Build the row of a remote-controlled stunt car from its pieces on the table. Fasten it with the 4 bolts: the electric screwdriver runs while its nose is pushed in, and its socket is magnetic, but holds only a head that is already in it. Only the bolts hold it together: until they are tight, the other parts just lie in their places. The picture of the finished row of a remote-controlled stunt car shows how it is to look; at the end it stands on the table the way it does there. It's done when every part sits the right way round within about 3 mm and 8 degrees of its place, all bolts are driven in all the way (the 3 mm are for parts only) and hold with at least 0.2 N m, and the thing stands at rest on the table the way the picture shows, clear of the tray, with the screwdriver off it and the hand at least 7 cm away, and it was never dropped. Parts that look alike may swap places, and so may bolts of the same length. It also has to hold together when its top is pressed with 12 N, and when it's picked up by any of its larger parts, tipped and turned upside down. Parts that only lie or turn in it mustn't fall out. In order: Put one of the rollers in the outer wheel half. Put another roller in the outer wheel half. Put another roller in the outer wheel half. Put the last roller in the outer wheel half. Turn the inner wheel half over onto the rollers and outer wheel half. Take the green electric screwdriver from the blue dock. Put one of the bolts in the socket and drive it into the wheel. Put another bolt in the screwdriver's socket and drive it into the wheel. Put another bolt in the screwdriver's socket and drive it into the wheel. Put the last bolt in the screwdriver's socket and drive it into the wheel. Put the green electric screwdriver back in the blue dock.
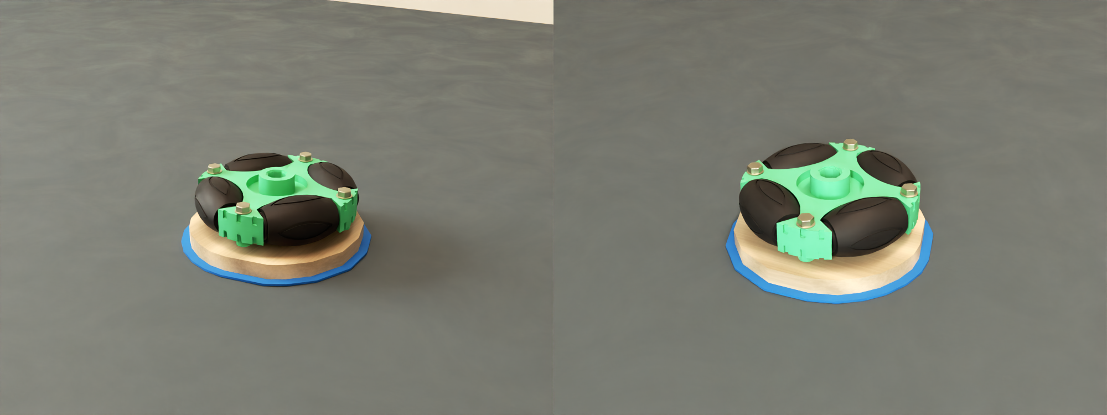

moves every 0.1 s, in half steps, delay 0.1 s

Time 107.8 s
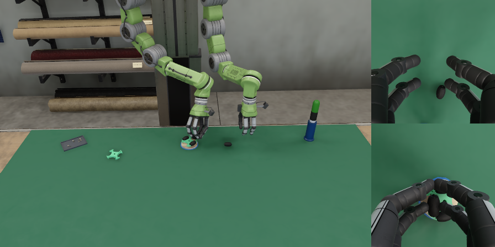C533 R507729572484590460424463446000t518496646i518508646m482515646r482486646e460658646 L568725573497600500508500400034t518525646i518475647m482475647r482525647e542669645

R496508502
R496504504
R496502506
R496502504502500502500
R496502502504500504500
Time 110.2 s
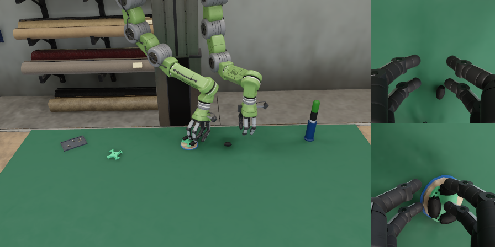C533 R507733572476592470428462442030t518477647i518523647m482523646r482477647e467655639 L568725573497600500508500400034t518525646i518475647m482475647r482525647e542669645

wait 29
R498494502
R496486502t500497500i500502500m500502500r500498500
R490472502500504498500t500496500i500504500m500503500r500497500
R480462499498512498500t500498500i500502500m500502500r500498500
R456468494494530496500t500494500i500507500m500507500r500494500
R431478491490546495500t500498500i500502500m500503500r500498500
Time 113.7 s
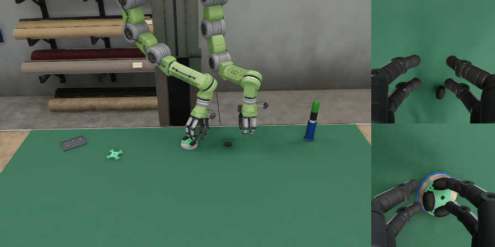C533 R505728572476592470426463445035t518474647i518525647m482525647r482475647e465654641 L568725573497600500508500400034t518525646i518475647m482475647r482525647e542669645

R409490489488560495500t500493500i500507500m500507500r500493500
R399498487488568493500t500490500i500511500m500510500r500489500 L496498500500502498500
R395500485486570493500t500485500i500516500m500515500r500484500 L486500497500504492500
R395498487486572493500t500485500i500516500m500516500r500484500 L470502492499506484500
R395498487486572493500 L447504483501512472500
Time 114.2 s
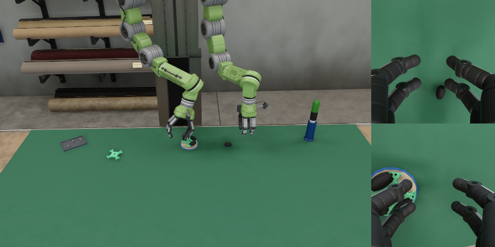C533 R482725570467591476406465496059t518462647i518537647m482537647r482463647e455657643 L567725573499600500507500400034t518525646i518475647m482475647r482525647e541669645

R395500485486572495500 L429508474502516460500
R393500485486572495500 L427514474500516460500
R393498483486570493500 L437520477500514466500
R395500487486570493500 L461520486501510480500
R397502487486570493500 L482516495500506490500
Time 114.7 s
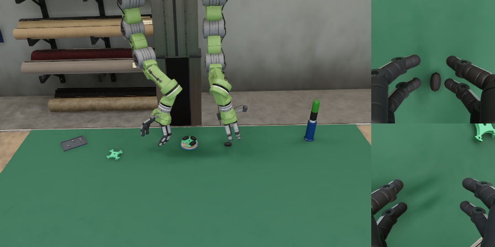C533 R455726568462592488423476559079t518452647i518548647m482548647r482453647e447659643 L552728566530595499494501400034t518525646i518475647m482475647r482525647e534669644

R397502487486570493500 L496508502
R397500485486570493500
R397500485486570495500
R397500485486570495500
R401500487488568493500
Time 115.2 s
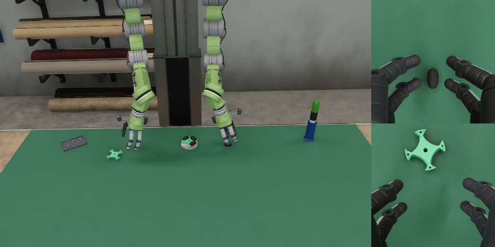C533 R429727565466594500474490596079t518452647i518548647m482548647r482453647e440660638 L550730566534594498492501400034t518525646i518475647m482475647r482525647e533670644

R411498486488560493500
R435498489490544497500
R460498496494526498500
R482496499498512500500
hold
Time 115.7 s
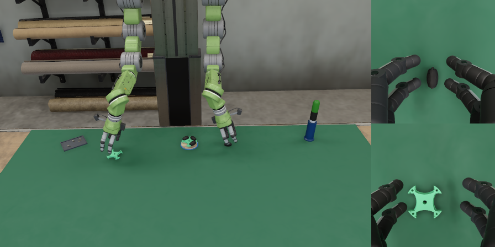C533 R410727561473596506521500598079t518452647i518548647m482548647r482453647e433659631 L549730565534594498492501400034t518525646i518475647m482475647r482525647e533670644

hold
L500500500
R500500502
hold
hold
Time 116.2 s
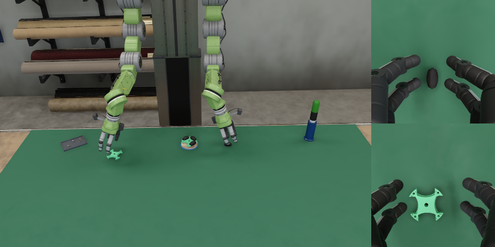C533 R410727561472596507523500597079t518452647i518548647m482548647r482453647e433659631 L550730565534594498492501400034t518525646i518475647m482475647r482525647e533669644

hold
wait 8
L500502502
L502510502
L502518500
L502524500
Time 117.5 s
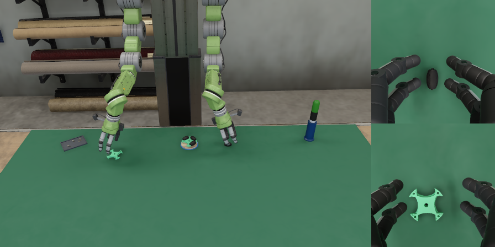C533 R410727561472596507523500597079t518452647i518548647m482548647r482453647e433659631 L550732565534594499492501400034t518525646i518475647m482475647r482525647e533670644

L500522502
L500514502
L500508502
hold
hold
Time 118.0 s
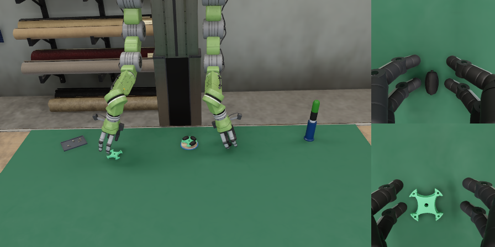C533 R410727561472596507523500597079t518452647i518548647m482548647r482453647e433659631 L550736565534594499492501400034t518525646i518475647m482475647r482525647e533670643

Li500501500m500501500r500499500
Lt500495500i500505500m500505500r500495500
hold
Li500505500m500505500r500495500
Lt500495500i500505500m500505500r500495500
Li500505500m500505500r500495500
Lt500495500i500505500m500505500r500495500
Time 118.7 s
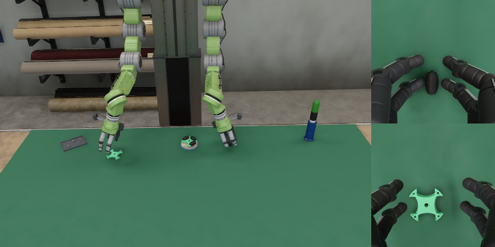C533 R410727561472596507523500597079t518452647i518548647m482548647r482453647e433659631 L550736565534594498492501400023t518519646i518481647m482481647r482519647e533670643

Lt500495500i500505500m500505500r500495500
Lt500495500i500505500m500501500r500499500
Lt500495500i500505500m500500499
Lt500495500i500505500m500500499
Lt500495500i500505500
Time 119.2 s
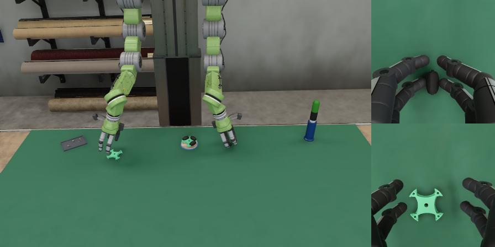C533 R410727561472596507523500597079t518452647i518548647m482548647r482453647e433659631 L550736565534594498492501400008t518512646i518488647m482483647r482517647e533670643

Lt500495500i500506500
Lt500496500i500505500
Lt500497498i500506497m500507498r500491497
Lt500492495i500514492m500516494r500483493
Lt500486491i500522486m500524489r500475488
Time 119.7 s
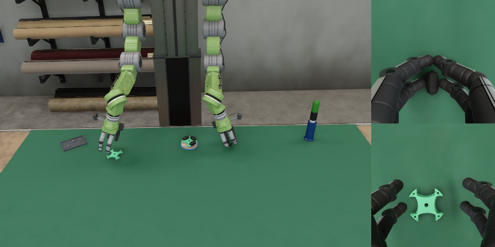C533 R410727561472596507523500597079t518452647i518548647m482548647r482453647e433659631 L550736565534594498492501400000t518506646i518494647m482483647r482515647e533670643

Li500522487m500525488r500475488
Li500521488m500524489
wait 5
L500498502
L500492502
L498482502
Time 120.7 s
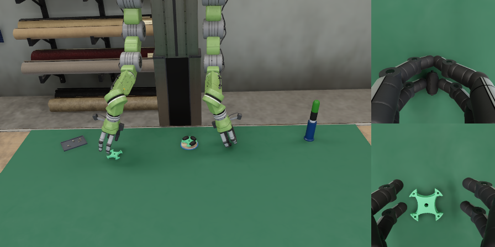C533 R410727561472596507523500597079t518452647i518548647m482548647r482453647e433659631 L550736565534594498492501400000t518505645i518495645m482484646r482514646e533670643

L490470500502504500500
L478460499506512498500
L454464492512526493500
L429476486518538491500
L409486481521546489500
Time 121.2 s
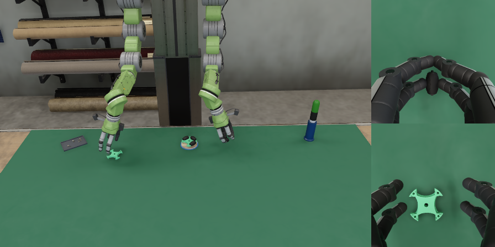C533 R410727561472596507523500597079t518452647i518548647m482548647r482453647e433659631 L545729564536593499482506402000t518505645i518495645m482484646r482514646e532669642

L399492481523552489500
L397494481523554489500
L399494479521552489500
L407496481522550491500e448480457
L421500484520544493500
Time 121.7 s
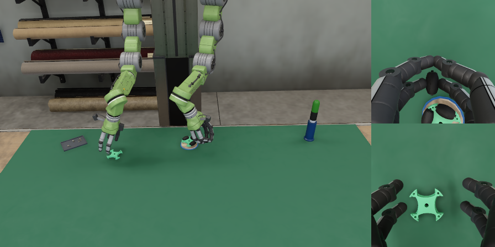C533 R410727561472596507523500597079t518452647i518548647m482548647r482453647e433659631 L519727559546589499443529423000t518505645i518495645m482484646r482514646e520663631

L447504489512530495500
L472504495506514500500
L490504500502506502500
hold
hold
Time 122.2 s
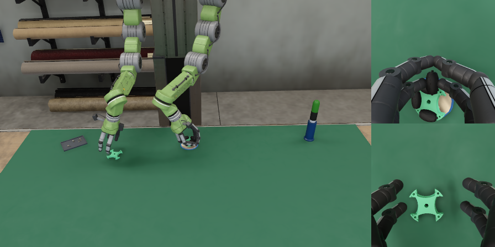C533 R409727561473596507523500597079t518452647i518548647m482548647r482453647e433660631 L506727555550587497428539443000t518505645i518495645m482484646r482514646e512660625

hold
hold
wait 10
L500500504
L489502513504500502500
L475506521508500506500
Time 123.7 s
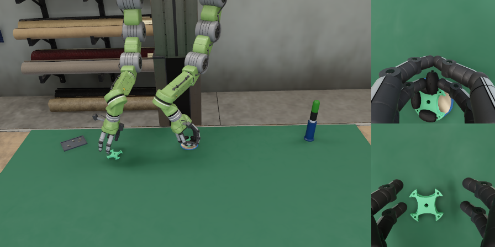C533 R410727561472596507523500597079t518452647i518548647m482548647r482453647e433660631 L506728556549587497428539443000t518505645i518495645m482484646r482514646e513660625

L463508530510500509500
L460512534513502511500
L469516528508502510500
L487516513504500504500
L498512504
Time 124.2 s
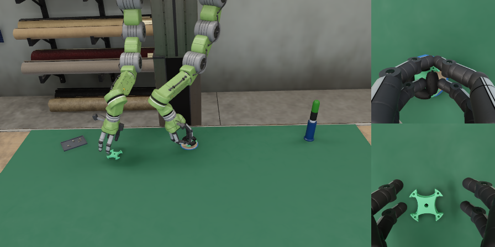C533 R409727561473596507523500597079t518452647i518548647m482548647r482453647e433660631 L497731562543590504424538447000t518505645i518495645m482484646r482514646e510660625

L502508500
L504506500500500502500
L504502500
L504500500498500500500
L504500500496500496500
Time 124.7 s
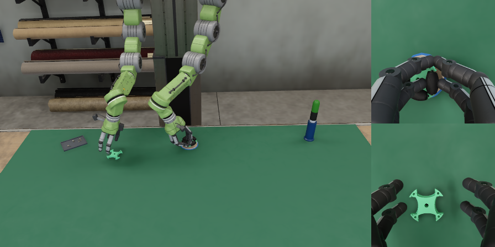C533 R410727561472596507523500597079t518452647i518548647m482548647r482453647e433660631 L497733562542590505424538447000t518505645i518495645m482484646r482514646e510659624

L502502502492500492500
L500502502488500491500
L500502504486500491500
L500502504488500491500
L500504504
